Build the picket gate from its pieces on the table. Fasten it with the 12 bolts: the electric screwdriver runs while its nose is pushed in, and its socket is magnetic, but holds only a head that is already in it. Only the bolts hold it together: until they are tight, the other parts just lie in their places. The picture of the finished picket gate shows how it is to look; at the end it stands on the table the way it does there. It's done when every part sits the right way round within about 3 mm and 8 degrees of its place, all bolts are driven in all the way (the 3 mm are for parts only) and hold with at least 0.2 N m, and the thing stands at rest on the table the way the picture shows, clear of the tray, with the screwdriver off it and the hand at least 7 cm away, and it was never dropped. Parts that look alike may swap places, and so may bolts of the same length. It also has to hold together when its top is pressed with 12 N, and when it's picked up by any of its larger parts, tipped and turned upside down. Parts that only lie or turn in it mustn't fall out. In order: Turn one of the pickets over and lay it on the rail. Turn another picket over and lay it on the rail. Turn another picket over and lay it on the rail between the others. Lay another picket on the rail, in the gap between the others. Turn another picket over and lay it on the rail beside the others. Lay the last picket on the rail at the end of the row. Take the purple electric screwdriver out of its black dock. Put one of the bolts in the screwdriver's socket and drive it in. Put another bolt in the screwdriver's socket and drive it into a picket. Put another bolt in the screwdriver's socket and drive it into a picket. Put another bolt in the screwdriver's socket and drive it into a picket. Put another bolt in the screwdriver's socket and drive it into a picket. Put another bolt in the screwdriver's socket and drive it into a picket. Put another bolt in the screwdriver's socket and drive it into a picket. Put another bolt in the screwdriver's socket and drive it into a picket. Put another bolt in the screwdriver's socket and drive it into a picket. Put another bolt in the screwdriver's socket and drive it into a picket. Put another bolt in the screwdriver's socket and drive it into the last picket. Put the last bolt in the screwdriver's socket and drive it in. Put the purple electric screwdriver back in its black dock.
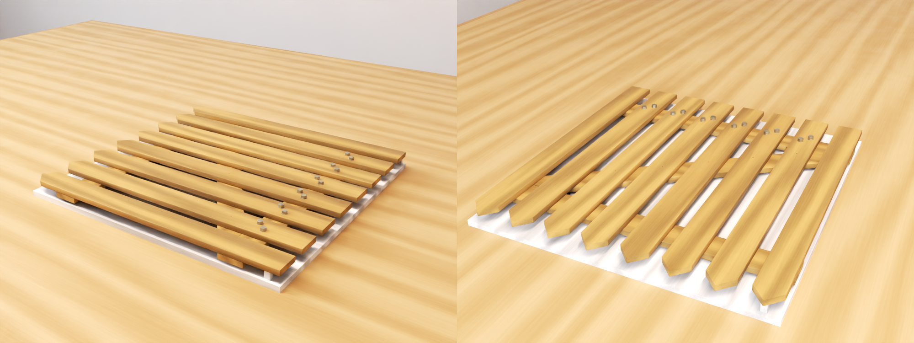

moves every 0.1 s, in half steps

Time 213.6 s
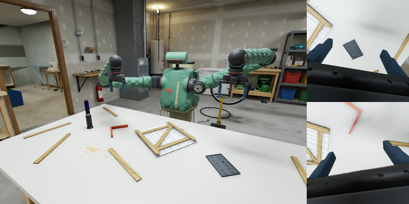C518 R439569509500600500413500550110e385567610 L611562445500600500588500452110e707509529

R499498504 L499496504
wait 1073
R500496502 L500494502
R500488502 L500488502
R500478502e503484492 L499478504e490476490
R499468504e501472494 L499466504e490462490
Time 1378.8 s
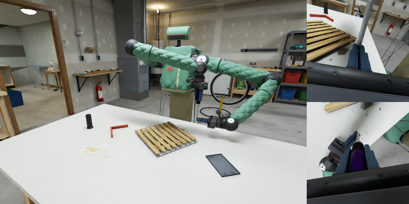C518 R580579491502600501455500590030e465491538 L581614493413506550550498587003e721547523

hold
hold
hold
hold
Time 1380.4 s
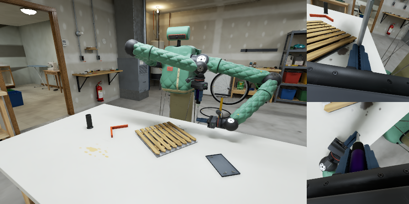C518 R580579491502600501455500589030e465491538 L581614492413506550550498587002e721547523

hold
hold
hold
hold
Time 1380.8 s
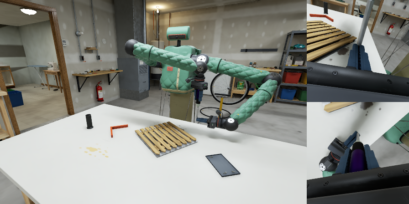C518 R580579491502600501455500589030e465491538 L581614492413506550550498587002e721547523

hold
hold
hold
hold
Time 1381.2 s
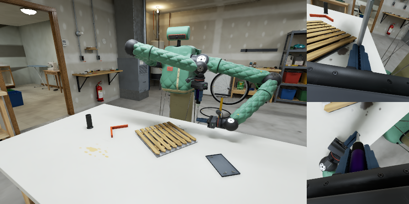C518 R580579491502600501455500589030e465491538 L581614492413506550550498587003e721547523

hold
hold
hold
hold
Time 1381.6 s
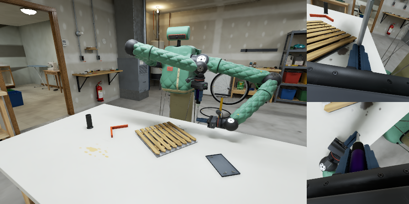C518 R580579491502600501455500589030e465491538 L581614492413506550550498587002e721547523

hold
L497494504500500500497
hold
L500494502500500502507
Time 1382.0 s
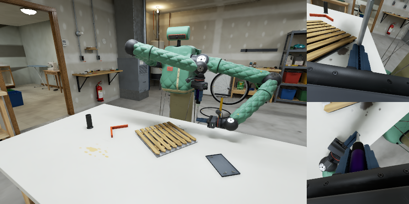C518 R580579491502600501455500589030e465491538 L581614493413506550550498587002e721547523

hold
hold
hold
R499500504
R499498504
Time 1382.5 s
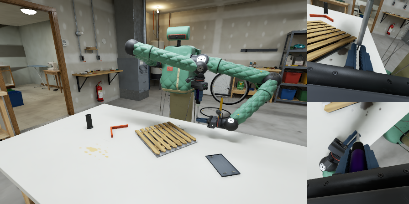C518 R580579491502600500455500590030e465491538 L581614492413506550550499587008e721548523

R499494504
R499488504 L502494502
R499478504e513494498 L504496501
R495470503 L509496495502500498500
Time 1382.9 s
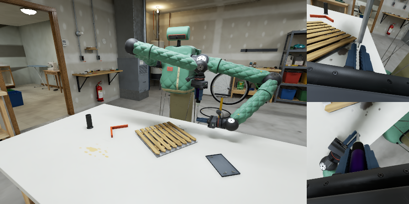C518 R580576491502600500455500590030e465489538 L582614492413505550550499587008e722547523

R489466504 L516496491505498495500
R473468503 L516494480511496484500
R452474506 L513494472521496471500
R432486508 L504494464534492459500
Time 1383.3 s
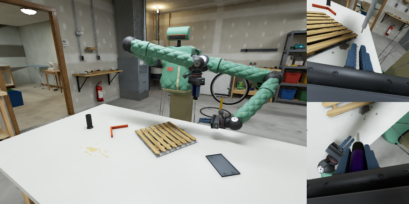C518 R573571492502600500455501590030e460486541 L585613487414513549546480587008e722545524

R411494509 L498494455544488447500
R403504509 L494494452547484441500
R403512509e436512531 L492492452549480438500
R405520510 L492494452547474439500
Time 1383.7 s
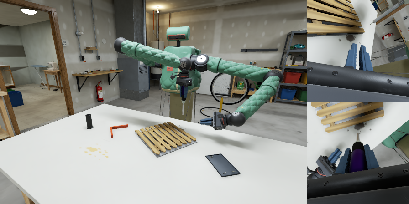C518 R552574493502600500455501589030e444486549 L583612476418534546516437576008e721542521

R405526510500500502500 L494496452545470441500e478498474
R405532512 L494498452545468441500
R405536510 L493496448545462439500
R409542510 L493502448543458439500
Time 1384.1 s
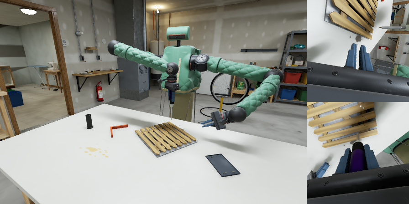C518 R532582495501600500455501589030e429490558 L582613464426554540467419549008e718541517

R417544508 L495502448541454440500
R434542507 L495504448539448442500
R454534506e482524509 L497504447536446443500
R472526507 L497506447534442445505
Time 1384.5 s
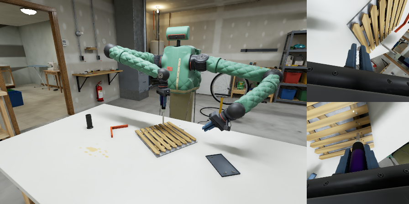C518 R519591495501600500455500590030e420496564 L581615452439572533425434506008e712541511

R487516504 L497508447532438447500
R495508503 L497510449527436448500
L494508450523434449500
L495510448521430451500e447502454
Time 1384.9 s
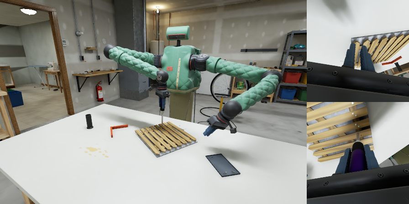C518 R518593495501600500455500590030e419497564 L580618440456587524415469457013e705541503

L495512448516428454500
L497514447514424456500
L499516447510422457503
L497518449505420458500
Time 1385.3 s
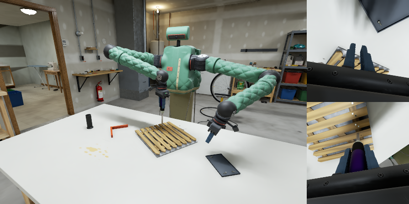C518 R518593495501600500455500590030e419497564 L581622429475596513447498415016e696540496

L495518448501420462500
L496518451498422465496e436506458
L500522455495428471500
L500522464494440477500
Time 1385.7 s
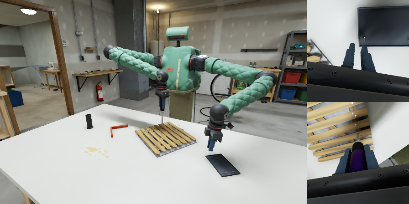C518 R518593495501600500455500590030e419497564 L580627418494600503499503400012e685541489

L500524476495458483496
L498522486496472489500
L499516496
L500508500498496498500
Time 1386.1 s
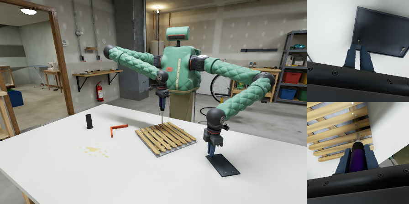C518 R518593495501600500455500590030e419497564 L580632415501600500516500401011e680543486

hold
hold
R500496502
hold
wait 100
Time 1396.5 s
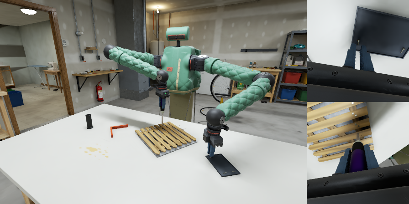C518 R519593495501600500455500590030e419497564 L580632415501600500516500401011e680543486

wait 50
R501496504 L501498504502500500500
R503498507 L501500504508500501500
R505500507 L503502505511500504500
R505502507 L504502503513500504500
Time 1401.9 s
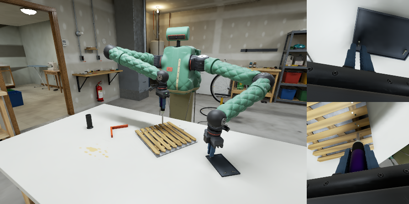C518 R519594496501600500455500590030e419498564 L581633416500600505516505401011e679544486

R505502507 L506504503512500502500
R503502507 L503504505510500502500
R499500504 L501506504
R497500504 L499504504
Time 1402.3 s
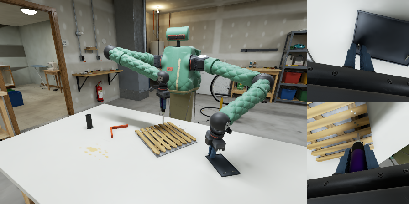C518 R520595497501600500455500590030e420498564 L582634416498599512516513402011e678545486

R497500504 L499504504
R499502504
L500500502
R502500502 L500498502
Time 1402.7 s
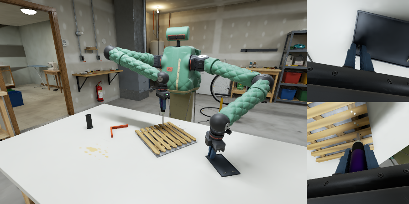C518 R520596497501600500455501590030e419499564 L582635416498599512516513402011e678545486

R502500502
R502502502e508506489
R500500502
R499498504
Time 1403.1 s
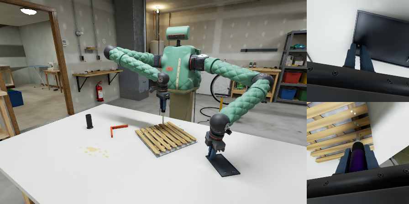C518 R520597496501600500455500590030e420498563 L582635416498599512516513402011e678545486

R499500504
R500496502 L500496502
R500496502
hold
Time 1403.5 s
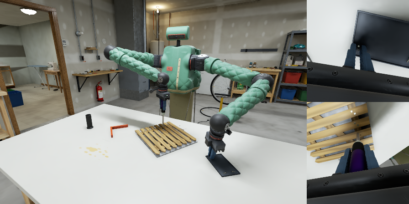C518 R520597496501600500455500590030e420499563 L582636416498599512516513402011e678545486

hold
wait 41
L499494504
hold
hold
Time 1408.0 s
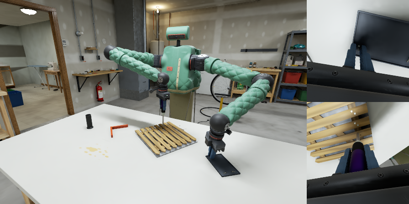C518 R520597496501600500455500590030e420499563 L582635416498599512516512402011e678545486

hold
L500496502500500500497
L500496502500500500506
hold
L500496502500500500506
L500496502500500500506
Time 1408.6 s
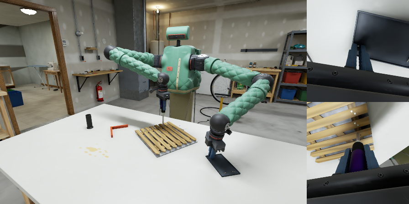C518 R520597496501600500455500590030e420499563 L582635416498599513516513402007e678545486

hold
L499496504500500500506
hold
hold
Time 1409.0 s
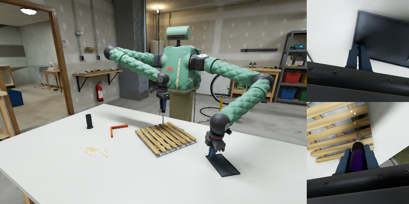C518 R520597496501600500455500590030e420499563 L582635416498599513516513402005e678545486

L500498502
L500500502498500500506
L500500502498500500506
L500500502498500500490
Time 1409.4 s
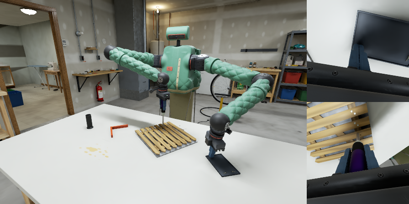C518 R520597497501600500455500590030e420499563 L582635416498599512516512402000e678545486

L500496502500500500500
hold
hold
hold
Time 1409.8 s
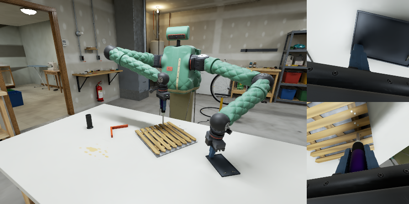C518 R520597496501600500455500590030e420499563 L582635416498599512516512402000e678545486

hold
hold
hold
hold
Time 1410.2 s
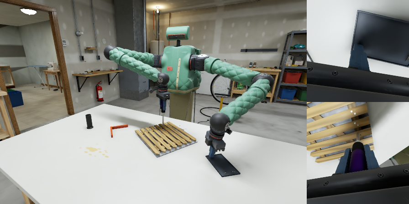C518 R520597496501600500455500590030e420499563 L582635416498599512516512402000e678545486

hold
hold
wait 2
R499498504
hold
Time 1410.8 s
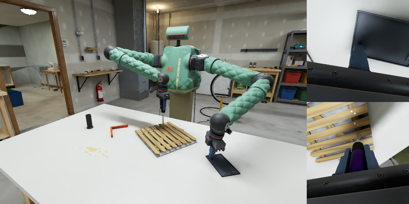C518 R520597497501600500455500590030e420499563 L582635416498599512516512402000e678545486

R499500504
R500502502
R500506502
R500508502
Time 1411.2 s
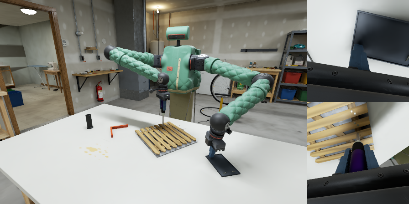C518 R520597496501600500455500590030e420499563 L582635416498599512516512402000e678545486

hold
R499506504
hold
R499504504
